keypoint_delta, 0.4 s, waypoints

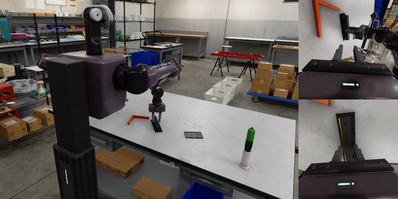R 64 676 1388, 0 100 -2, 99 1 15, 34. L -155 549 1402, 86 50 -12, 50 -86 -6, 32. Base. Camera 719, 1 35 94, 100 -2 0

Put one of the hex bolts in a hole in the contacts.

R500460501 L500500500 B500500500
